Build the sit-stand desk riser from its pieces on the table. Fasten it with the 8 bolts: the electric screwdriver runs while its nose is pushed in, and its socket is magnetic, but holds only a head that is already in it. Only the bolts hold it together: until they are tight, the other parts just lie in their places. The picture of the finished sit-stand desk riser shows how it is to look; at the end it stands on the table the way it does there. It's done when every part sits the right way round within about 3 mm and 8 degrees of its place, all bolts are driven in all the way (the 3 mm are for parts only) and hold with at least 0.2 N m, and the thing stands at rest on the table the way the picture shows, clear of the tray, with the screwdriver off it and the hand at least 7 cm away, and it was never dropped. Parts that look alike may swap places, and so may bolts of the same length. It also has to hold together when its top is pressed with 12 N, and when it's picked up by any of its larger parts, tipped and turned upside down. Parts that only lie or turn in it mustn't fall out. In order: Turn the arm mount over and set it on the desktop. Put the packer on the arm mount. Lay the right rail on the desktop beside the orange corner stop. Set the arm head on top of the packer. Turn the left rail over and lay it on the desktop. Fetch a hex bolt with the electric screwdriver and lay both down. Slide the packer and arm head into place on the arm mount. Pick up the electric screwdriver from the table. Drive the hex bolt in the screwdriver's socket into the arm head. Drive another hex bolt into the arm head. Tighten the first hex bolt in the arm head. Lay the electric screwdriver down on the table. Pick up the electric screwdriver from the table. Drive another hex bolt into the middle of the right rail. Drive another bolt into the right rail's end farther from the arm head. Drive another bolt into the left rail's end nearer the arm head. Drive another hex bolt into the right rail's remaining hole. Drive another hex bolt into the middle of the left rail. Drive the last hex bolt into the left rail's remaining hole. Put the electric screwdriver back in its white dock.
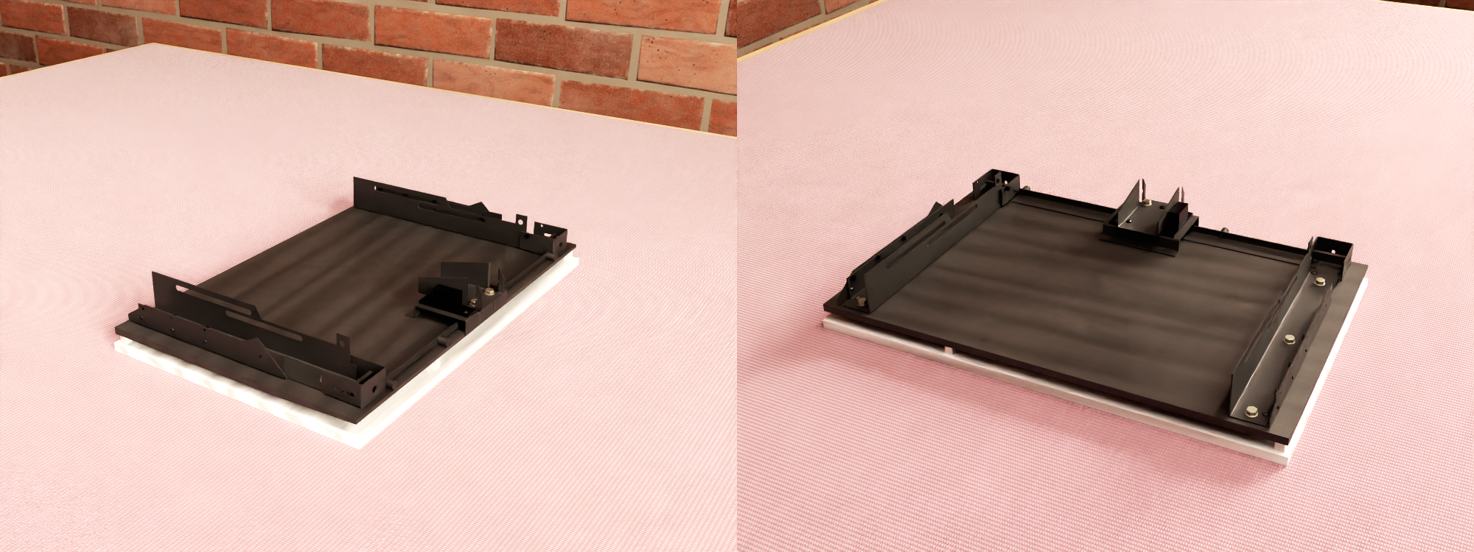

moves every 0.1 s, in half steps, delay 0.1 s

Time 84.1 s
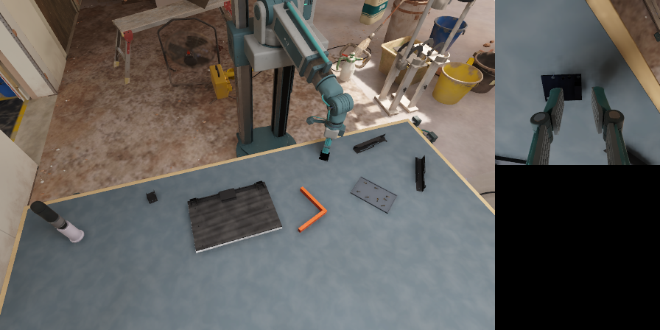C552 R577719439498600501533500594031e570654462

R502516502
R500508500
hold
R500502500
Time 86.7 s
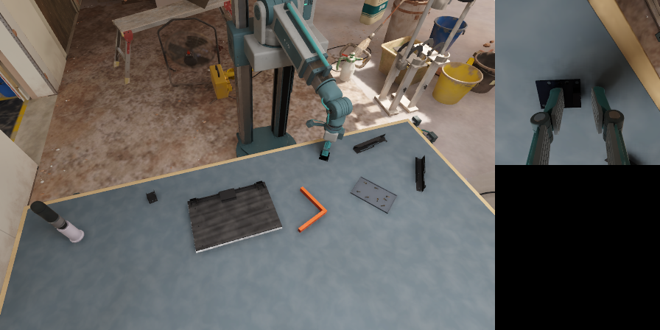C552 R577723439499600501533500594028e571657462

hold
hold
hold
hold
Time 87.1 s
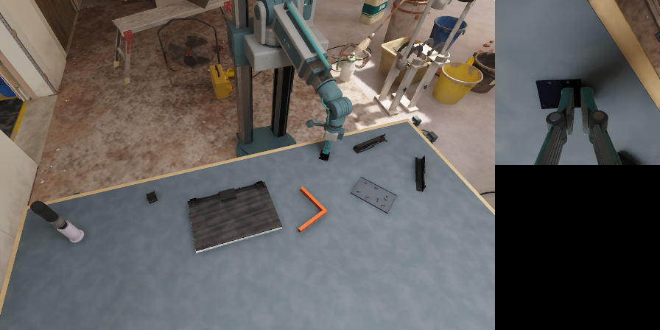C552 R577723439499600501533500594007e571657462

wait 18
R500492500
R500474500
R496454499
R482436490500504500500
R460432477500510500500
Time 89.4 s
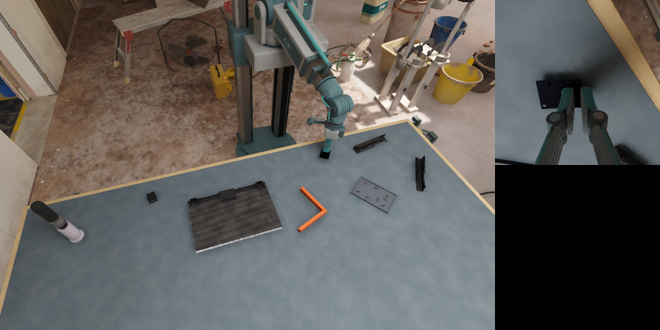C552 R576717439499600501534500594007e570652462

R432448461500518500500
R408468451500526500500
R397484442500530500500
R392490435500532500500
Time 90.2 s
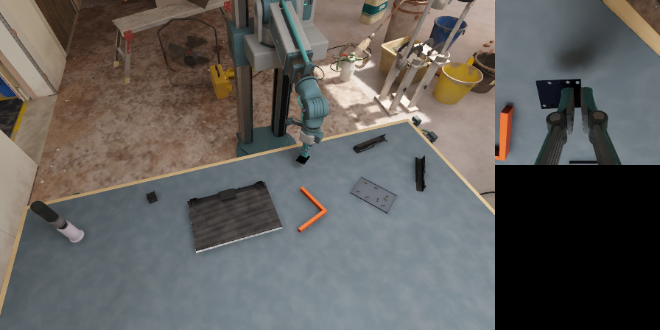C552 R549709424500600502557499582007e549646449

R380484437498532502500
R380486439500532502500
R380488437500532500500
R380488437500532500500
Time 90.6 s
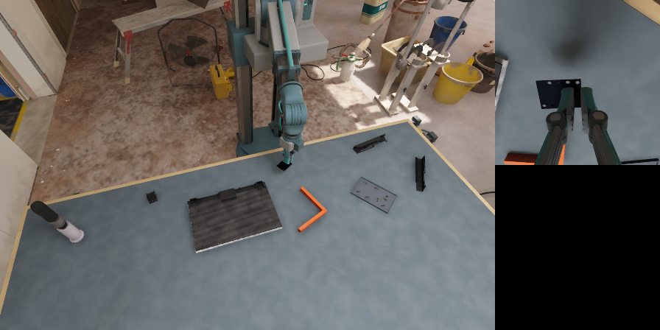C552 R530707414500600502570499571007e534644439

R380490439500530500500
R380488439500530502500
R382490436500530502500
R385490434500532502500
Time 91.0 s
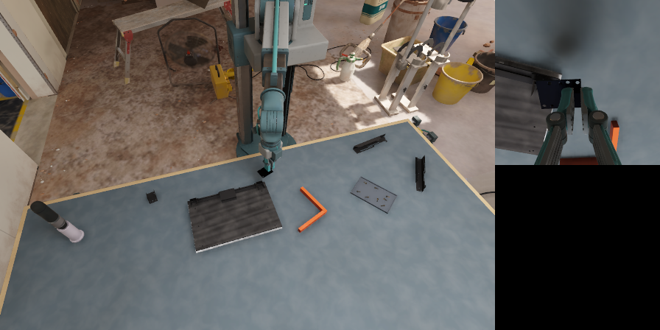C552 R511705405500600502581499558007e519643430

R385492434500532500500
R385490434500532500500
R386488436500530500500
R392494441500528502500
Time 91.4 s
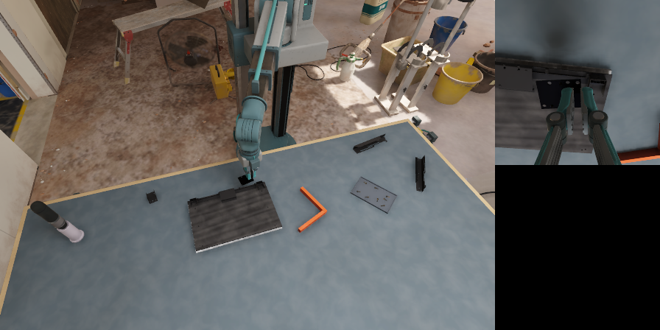C552 R494703395501600502590498543007e503642419

R410510452500524502500
R433528467500518502500
R461538481
R481536493
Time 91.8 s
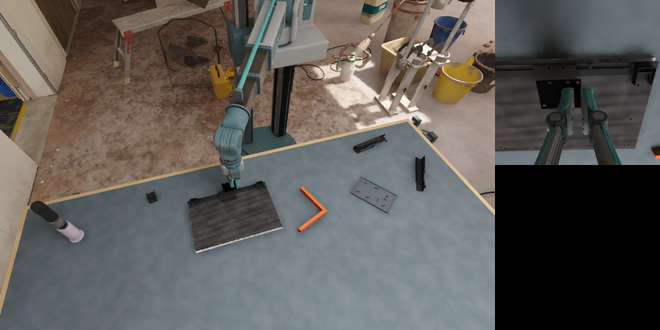C552 R480705388501600502595499532007e490643410

R493524497
hold
R500504500
hold
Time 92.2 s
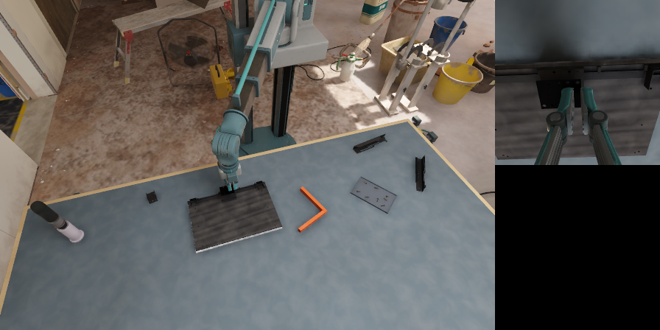C552 R479709388500600502595499531007e488647409

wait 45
R500502500
R500510500
R500518500
R500528500
R500530502
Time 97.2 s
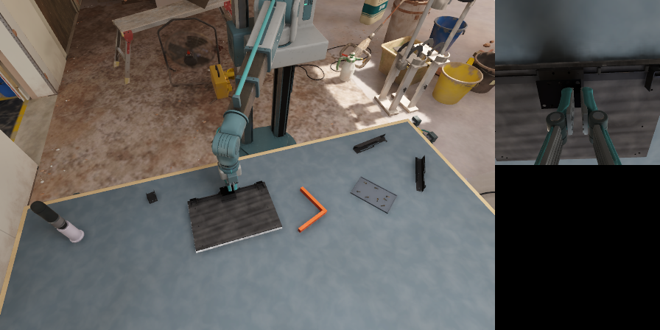C552 R479710388500600502595499531007e488648409

R500528502
R500522502
R500516500
R500510500
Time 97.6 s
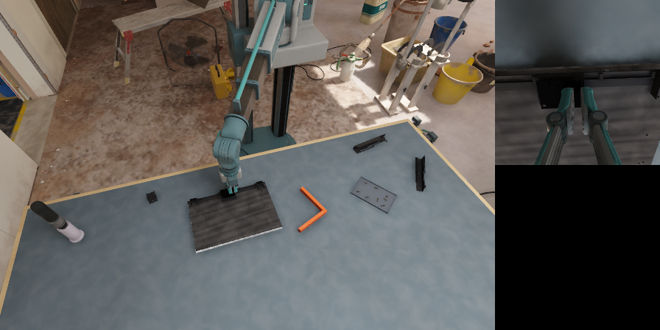C552 R479715388500600502595499531007e488652409

R500506500
hold
R500502500
hold
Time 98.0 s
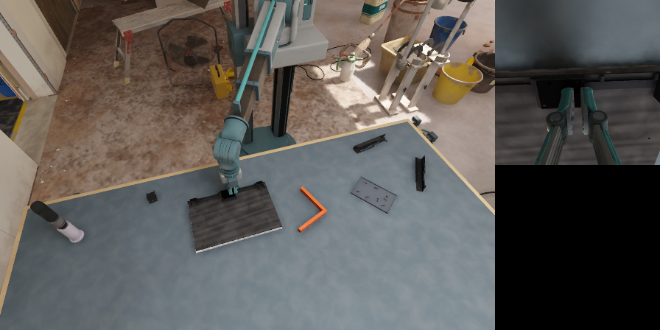C552 R479716388500600502595499531007e488653409

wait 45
R500500500500500500514
hold
hold
hold
hold
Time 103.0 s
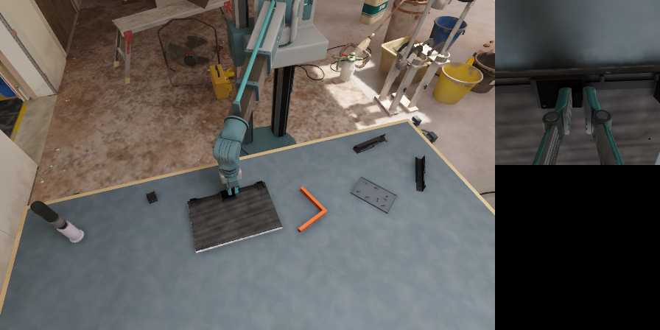C552 R479716388500600502595499531020e488653409

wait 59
R500498500
R500492500
R500482500
R500464500
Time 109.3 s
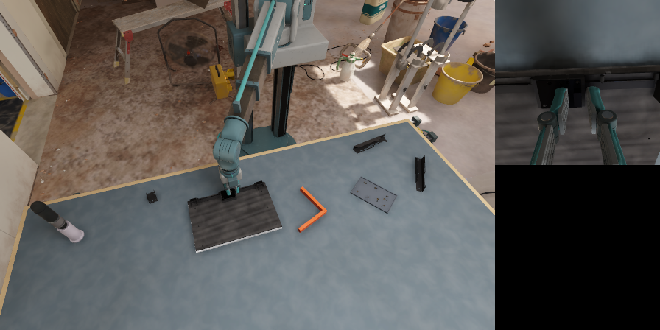C552 R479716388500600502595499531021e488653409

R506452501500502500504
R535450507500504500500
R569458514500506500500
R600474522500510500500
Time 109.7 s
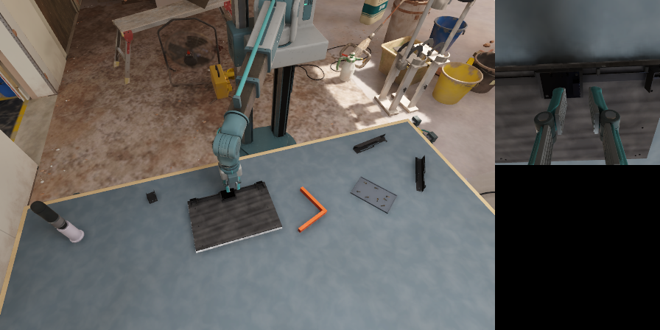C552 R480710388500600502595499530025e489647409

R619488525500512500500
R629494526500512500500
R633494525500512500505
R637492525500512500500
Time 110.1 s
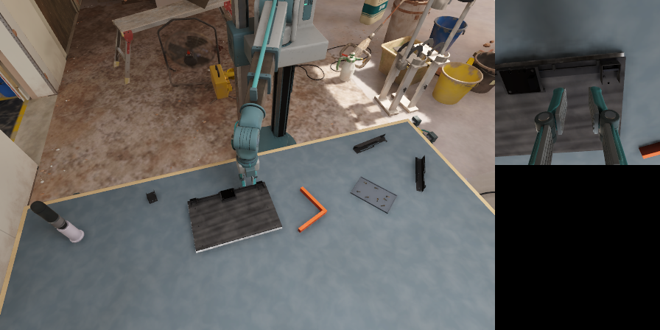C552 R497706392500600502597499525025e504644413

R639492522500514498508
R639492522500514498500
R639494522500514498500
R637494525500512500500
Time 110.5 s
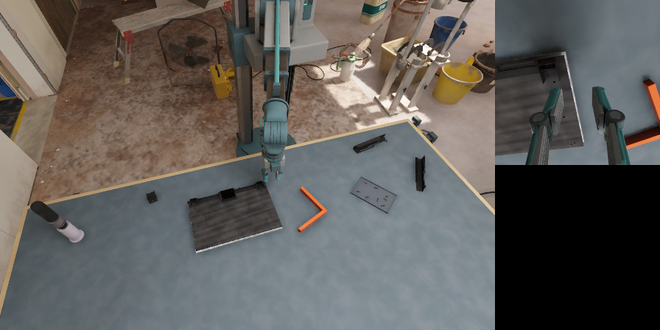C552 R518705396500600502598499518033e522643418

R637496525500512500505
R635496527500512498500
R633496527500514498500
R631498525500514498500
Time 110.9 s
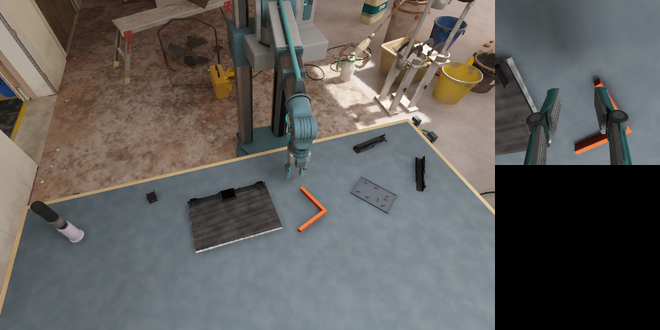C552 R540704400500600502599500511038e541642421

R631498524500514498505
R633498523500512500500
R635498525500512500500
R637498527500512500500
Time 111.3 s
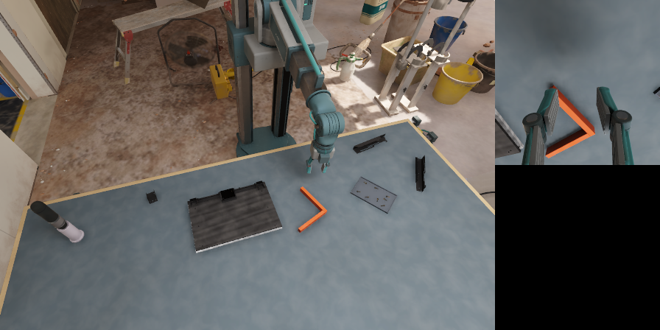C552 R561704404500600502600500503043e558642425

R635498527500512498505
R635496527500512498500
R633496525500514498500
R635492525500514498500
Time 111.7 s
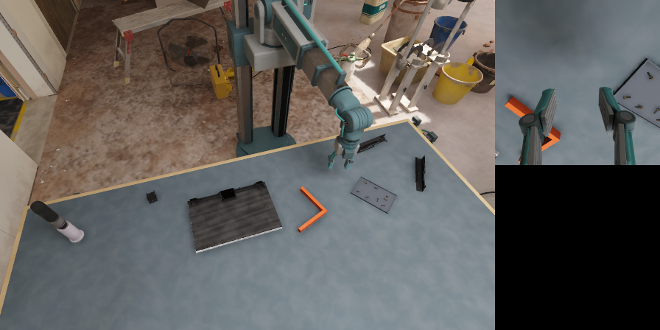C552 R582703408500600501600500497048e576642428

R635492523500514498505
R637490525502512498500
R637492527502512500500
R637494525502512500500
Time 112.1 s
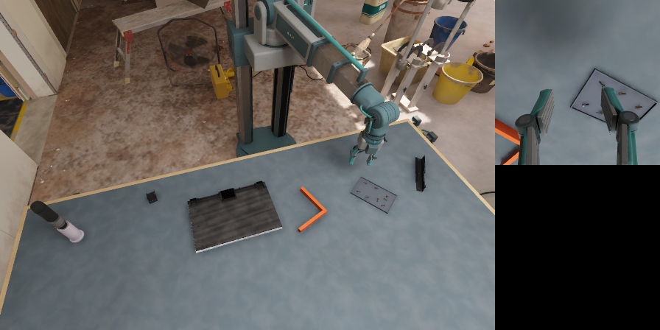C552 R606702412501600501599499488053e599641431

R637494523500514500505
R634494521500514498500
R634494521500514498500
R637494523500512498500
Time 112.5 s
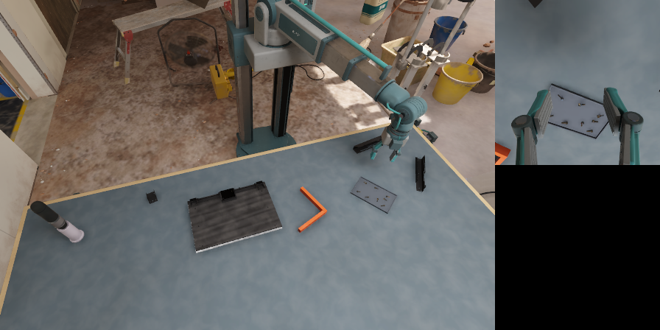C552 R625701415500600501598500482058e613640432

R639496526500512500505
R640496530500512500500
R636498531500512500500
R630496530500512498500
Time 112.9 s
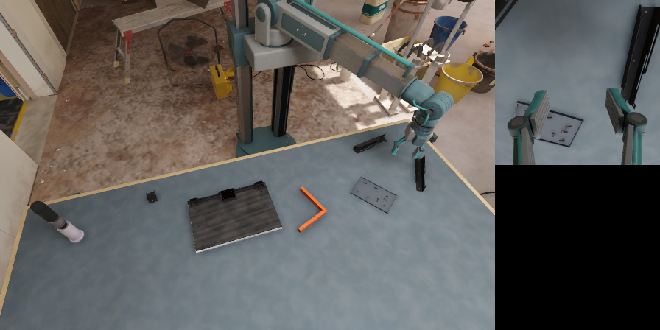C552 R647701419501600501597500475063e632640435

R621496527500512498503
R600496522500510498500
R573498516
R542500508
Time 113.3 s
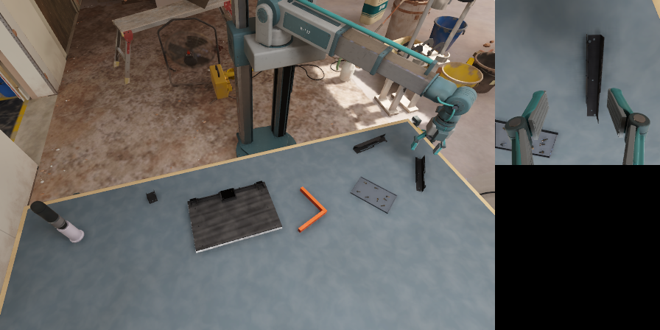C552 R667700424501600501595499469066e650639438

R521500505
hold
hold
hold
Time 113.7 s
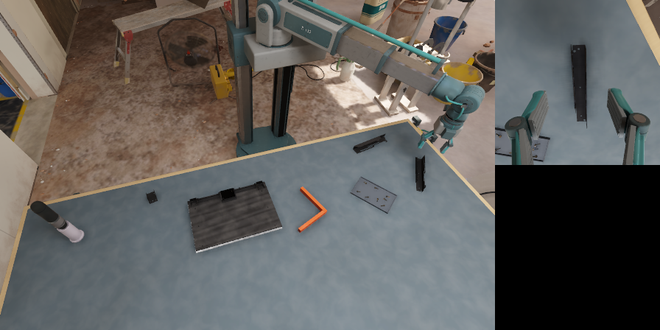C552 R672700425501600501595499468066e655639438

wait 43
R500506498500502500503
R500514498500502500503
R499532494500500500493
R499554492
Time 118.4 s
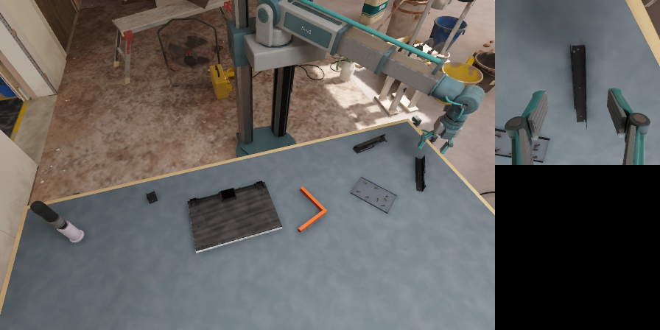C552 R672701425501600501595499467066e655640438

R498574488502498500484
R498586488
R499584490
R501568496
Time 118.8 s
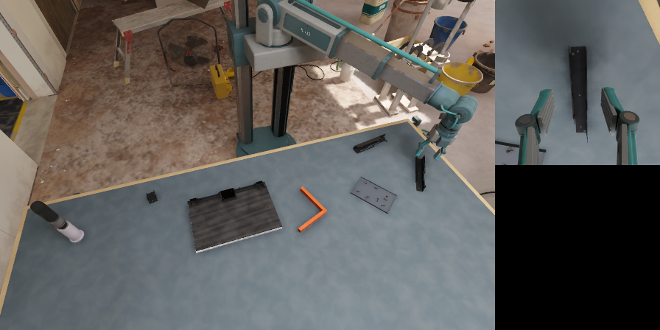C552 R672710423501600502595499468053e655649436

R502552498
R502540500
R500532498
R500522498
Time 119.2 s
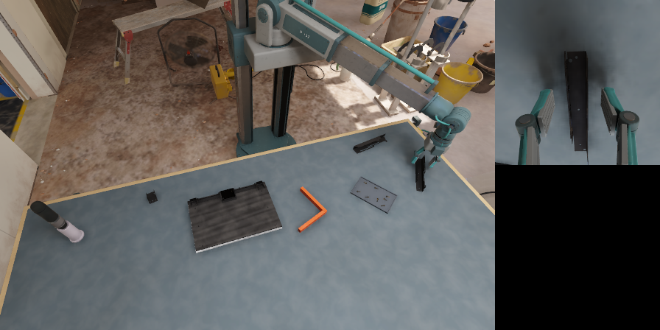C552 R672720423501600502595499468053e655657435

R500514498
hold
hold
hold
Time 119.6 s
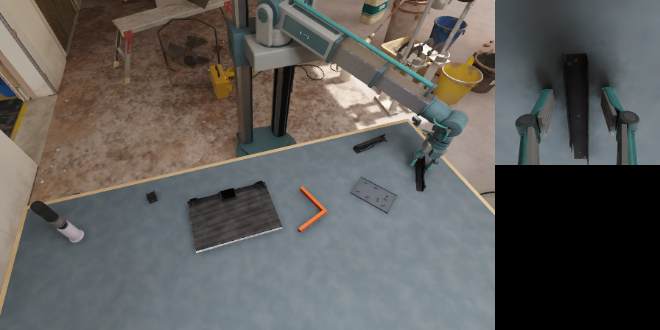C552 R672723422501600502595499468053e655660435

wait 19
R500500500500500502462
hold
hold
hold
